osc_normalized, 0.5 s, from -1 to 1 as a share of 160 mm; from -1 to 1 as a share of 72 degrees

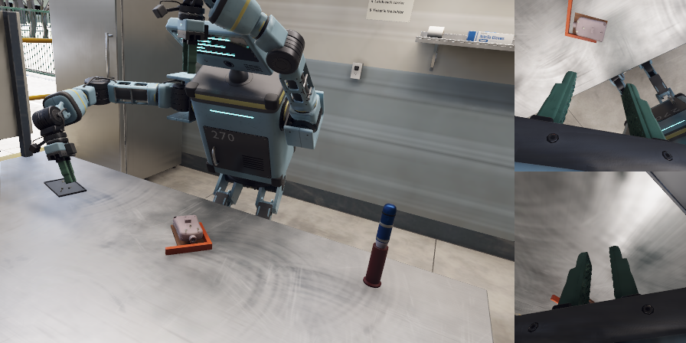R 504 -423 86, 11 44 -89, -88 -38 -29, 22. L 477 -10 493, 1 0 -100, -76 -66 0, 53. Base. Camera 1410 498 603, -90 -28 -35, -33 94 10

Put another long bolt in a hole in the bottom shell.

[-0.163, -0.295, -0.026, -0.085, 0.168, -0.431, 0.55, 0.000, 0.000, 0.000, 0.000, 0.000, 0.000, 0.04, 0.000, 0.000, 0.000]
